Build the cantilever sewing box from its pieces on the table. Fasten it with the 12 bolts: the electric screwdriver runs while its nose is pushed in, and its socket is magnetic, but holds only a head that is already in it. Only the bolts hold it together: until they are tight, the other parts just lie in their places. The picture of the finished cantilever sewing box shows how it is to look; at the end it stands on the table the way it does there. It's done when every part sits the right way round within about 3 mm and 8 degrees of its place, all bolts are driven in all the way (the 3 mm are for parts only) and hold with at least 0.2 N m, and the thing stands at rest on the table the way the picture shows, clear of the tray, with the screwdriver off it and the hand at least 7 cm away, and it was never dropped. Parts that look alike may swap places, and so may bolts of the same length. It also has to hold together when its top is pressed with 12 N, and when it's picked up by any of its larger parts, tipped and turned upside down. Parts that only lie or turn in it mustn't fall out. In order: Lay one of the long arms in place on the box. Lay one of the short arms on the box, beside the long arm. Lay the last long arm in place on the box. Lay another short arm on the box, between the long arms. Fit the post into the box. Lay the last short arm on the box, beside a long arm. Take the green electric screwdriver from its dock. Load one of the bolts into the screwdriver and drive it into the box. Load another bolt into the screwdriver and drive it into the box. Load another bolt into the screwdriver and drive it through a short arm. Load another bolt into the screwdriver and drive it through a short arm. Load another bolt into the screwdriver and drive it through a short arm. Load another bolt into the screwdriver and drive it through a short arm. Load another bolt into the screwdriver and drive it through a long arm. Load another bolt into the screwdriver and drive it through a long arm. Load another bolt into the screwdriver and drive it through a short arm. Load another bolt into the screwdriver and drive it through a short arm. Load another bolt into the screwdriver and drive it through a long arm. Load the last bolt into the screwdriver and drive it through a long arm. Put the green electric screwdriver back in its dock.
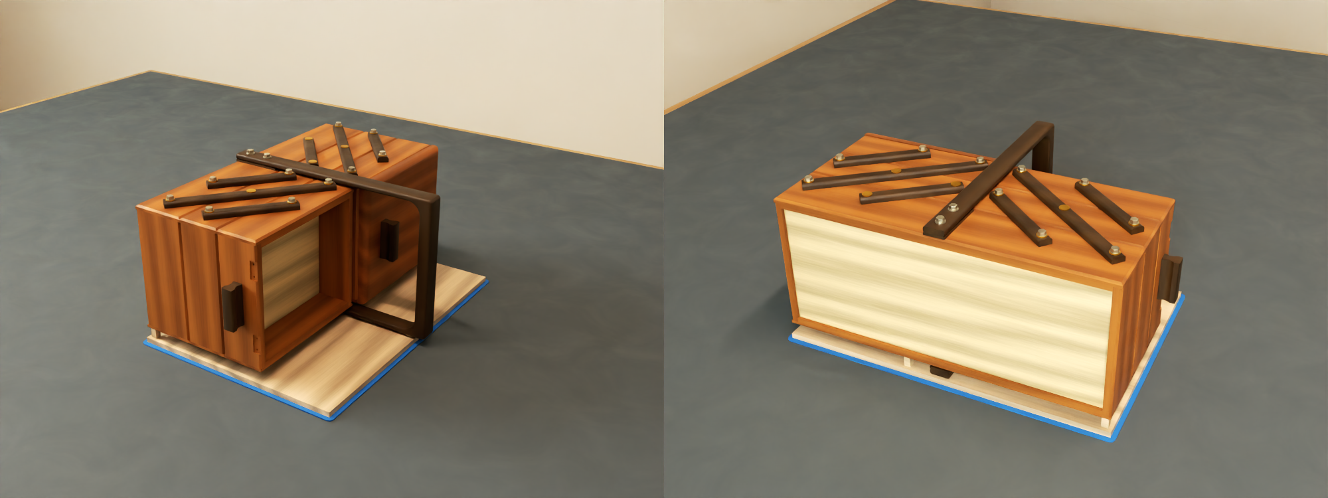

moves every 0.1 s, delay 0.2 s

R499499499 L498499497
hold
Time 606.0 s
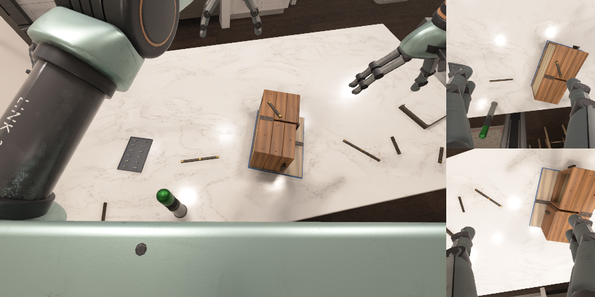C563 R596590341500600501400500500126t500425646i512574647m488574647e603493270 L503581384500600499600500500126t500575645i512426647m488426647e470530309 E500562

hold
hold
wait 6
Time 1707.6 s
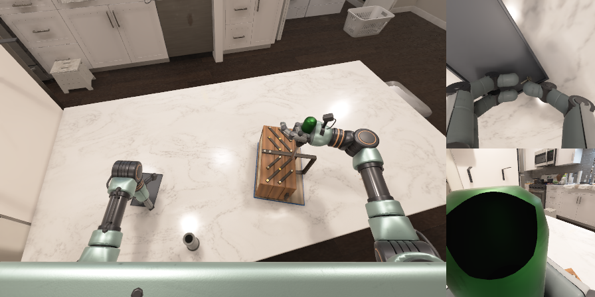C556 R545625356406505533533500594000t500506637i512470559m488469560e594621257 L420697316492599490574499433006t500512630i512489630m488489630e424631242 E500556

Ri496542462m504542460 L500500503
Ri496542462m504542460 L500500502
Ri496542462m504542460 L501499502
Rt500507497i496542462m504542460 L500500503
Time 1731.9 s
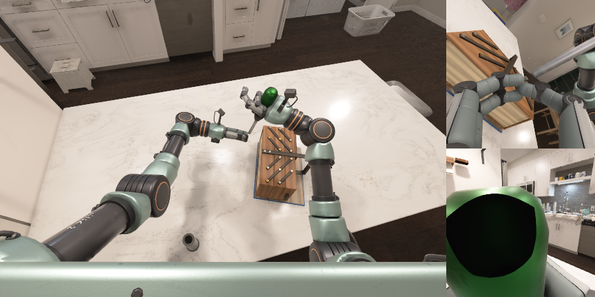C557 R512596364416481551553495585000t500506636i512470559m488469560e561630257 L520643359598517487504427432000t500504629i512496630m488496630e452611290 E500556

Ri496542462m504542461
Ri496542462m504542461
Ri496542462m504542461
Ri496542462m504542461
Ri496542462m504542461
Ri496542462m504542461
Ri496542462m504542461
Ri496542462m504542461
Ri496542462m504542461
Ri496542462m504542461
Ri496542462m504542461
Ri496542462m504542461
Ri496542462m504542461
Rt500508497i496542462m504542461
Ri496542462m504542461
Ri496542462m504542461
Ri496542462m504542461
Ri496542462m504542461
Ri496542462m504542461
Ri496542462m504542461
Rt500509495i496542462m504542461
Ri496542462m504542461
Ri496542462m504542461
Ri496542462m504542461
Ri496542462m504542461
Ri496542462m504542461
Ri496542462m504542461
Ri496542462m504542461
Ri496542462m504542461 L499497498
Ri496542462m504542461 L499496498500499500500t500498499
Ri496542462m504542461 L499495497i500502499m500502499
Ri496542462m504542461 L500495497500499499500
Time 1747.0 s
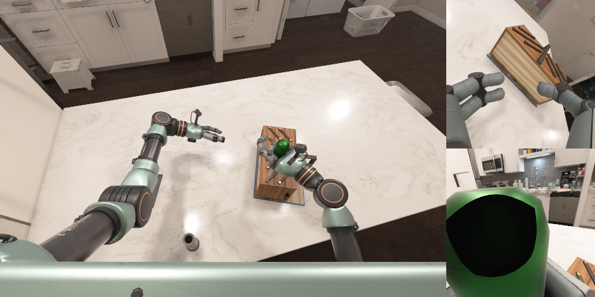C556 R526622340435502576576501565000t500507636i512470559m488469559e570629216 L497653368592538505528442423040t500529630i512472631m488472631e441616286 E500556

Ri496542462m504542461
Ri496542462m504542461
R500500499t500507497i496542462m504542461
Ri496542462m504542461
Ri496542462m504542461
Ri496542462m504542461
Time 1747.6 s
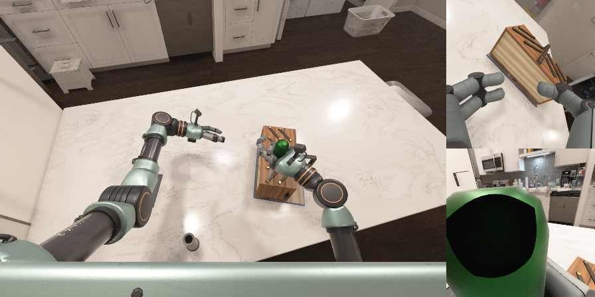C556 R526622340435503576576500565000t500506636i512470559m488469559e570629216 L497653368592538505528442423040t500529630i512472631m488472631e441616286 E500556

Ri496542462m504542461
Ri496542462m504542461
Ri496542462m504542461
Ri496542462m504542461
R500501499i496542462m504542461
R500503499i496542462m504542461
R500503499i496542462m504542461
R500503499i496542462m504542461
R500503499i496542462m504542461
R500503499i496542462m504542461
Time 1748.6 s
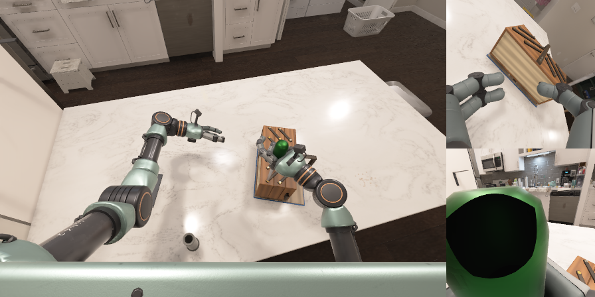C556 R526623340435503576576500565000t500506636i512470559m488469560e570629217 L497653368592538505528442423040t500529630i512472631m488472631e441616286 E500556

R500503498i496542462m504542461
R500503498i496542462m504542461
Ri496542462m504542461
R500504499t500507497i496542462m504542461
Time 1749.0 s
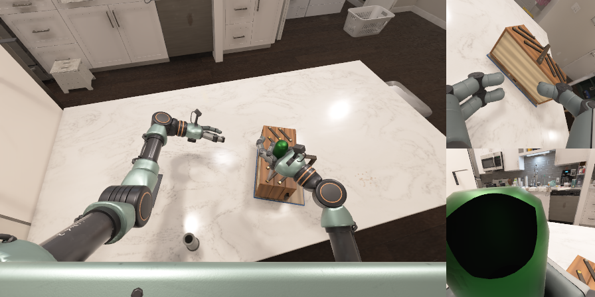C556 R526623340435504576576500565000t500506636i512470559m488469560e570629217 L497653368592538505528442423040t500529630i512472631m488472631e441616286 E500556

Ri496542461m504542461
Ri496542461m504542461
Ri496540462m504542461
Ri496540462m504542461
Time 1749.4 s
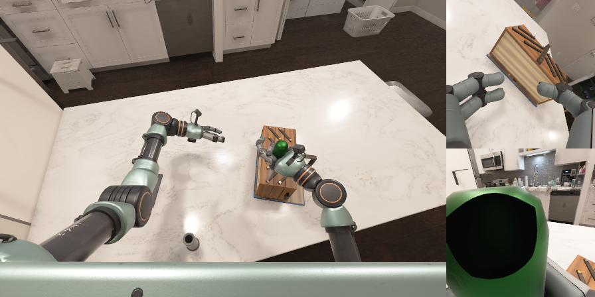C556 R526624341435504576576500565000t500506637i512470559m488469560e570629217 L497653368592538505528442423040t500529630i512472631m488472631e441616286 E500556

Ri496540462m504542461
Ri496540462m504542461
R501504498i496540462m504542461
Ri496540462m504542461
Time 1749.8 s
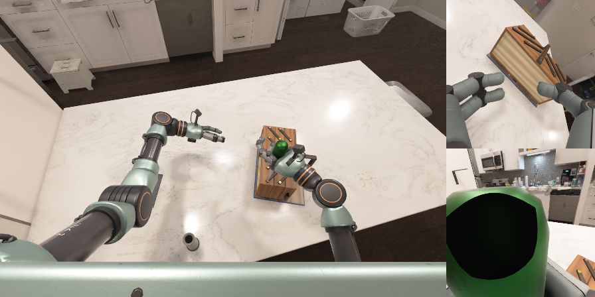C556 R526624341435504576576500565000t500506637i512470559m488469560e570629217 L497653368592538505528442423040t500529630i512472631m488472631e441616286 E500556

Ri496540462m504542461
Ri496539460m504542461
Ri496539460m504542461
Ri496542462m504542461
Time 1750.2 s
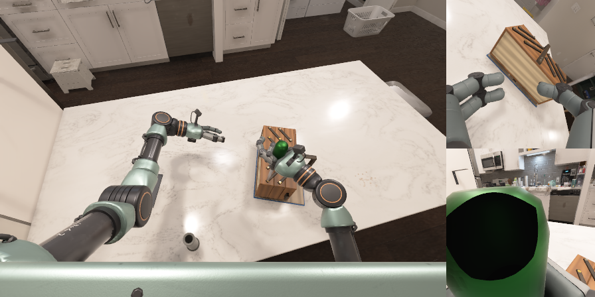C556 R526624341435504576576500565000t500506637i512470559m488469560e570629217 L497653368592538505528442423040t500529630i512472631m488472631e441616286 E500556

Ri496542462m504542461
R500504499t500508496i496542462m504542461
Ri496542462m504542461
Ri496542462m504542461
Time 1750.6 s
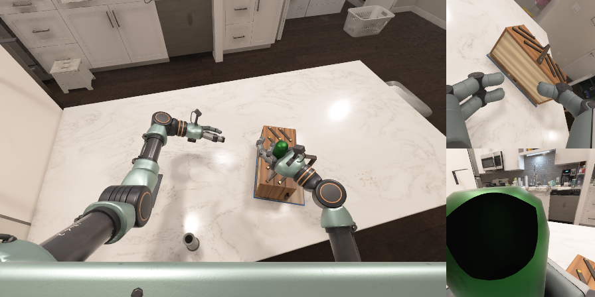C556 R526624341435504576576500565000t500506637i512470559m488469560e570629217 L497653368592538505528442423040t500529630i512472631m488472631e441616286 E500556

Ri496542462m504542461
Ri496542462m504542461
R500504498i496542462m504542461
Ri496542462m504542461
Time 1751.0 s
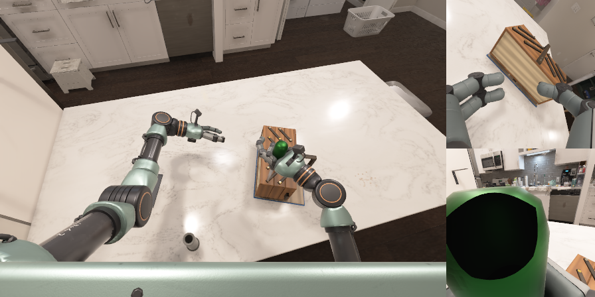C556 R526624341435504576576500565000t500506637i512470559m488469560e570629217 L497653368592538505528442423040t500529630i512472631m488472631e441616286 E500556

Ri496542462m504542461
Ri496542462m504542461
Ri496542462m504542461
Ri496542462m504542461
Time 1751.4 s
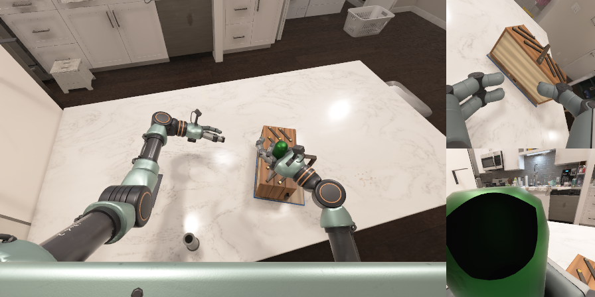C556 R526624341435504576576500565000t500506637i512470559m488469560e569629217 L497653368592538505528442423040t500529630i512472631m488472631e441616286 E500556

Ri496542462m504542461
R501504498i496542462m504542461
Ri496542462m504542461
R500504499i496542462m504542461
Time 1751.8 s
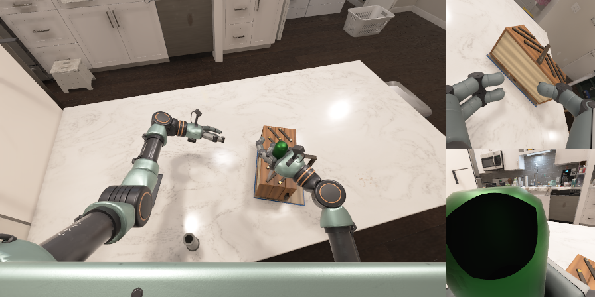C556 R526624341435504576576500565000t500506637i512470559m488469560e569629217 L497653368592538505528442423040t500529630i512472631m488472631e441616286 E500556

R500504499i496542462m504542461
Ri496542462m504542461
Ri496542462m504542461
Ri496542462m504542461
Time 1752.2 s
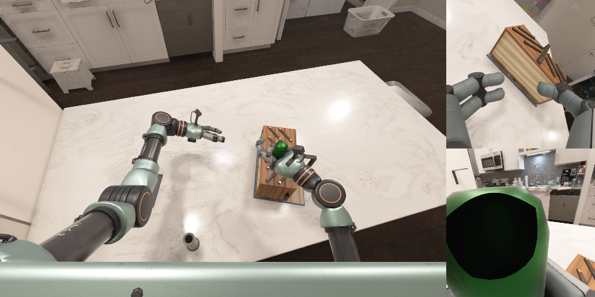C556 R526624341435504576576500565000t500506637i512470559m488469560e569629217 L497653368592538505528442423040t500529630i512472631m488472631e441616286 E500556

R500504498i496542462m504542461
Ri496542462m504542461
Ri496542462m504542461
Rt500508495i496542462m504542461
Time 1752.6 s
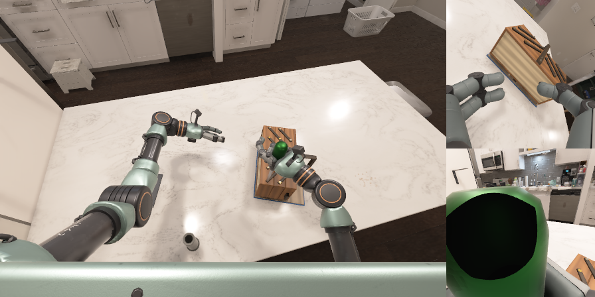C556 R526625341435504576576500565000t500506637i512470558m488469560e570629217 L497653368592538505528442423040t500529630i512472631m488472631e441616286 E500556

Ri496542462m504542461
Ri496542462m504542461
Ri496540462m504542461
Ri496540462m504542461
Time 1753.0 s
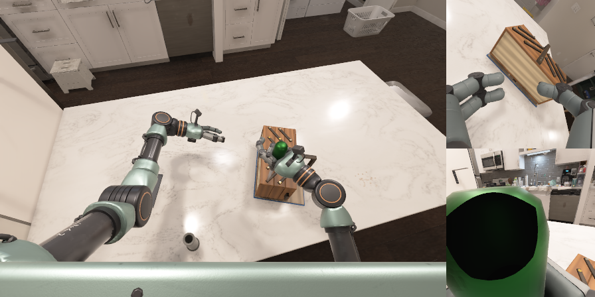C556 R526625341435504576576500565000t500507636i512470558m488469560e570629217 L497653368592538505528442423040t500529630i512472631m488472631e441616286 E500556

Rt500507497i496540462m504542461
Ri496540462m504542461
Ri496540462m504542461
Ri496540462m504542461
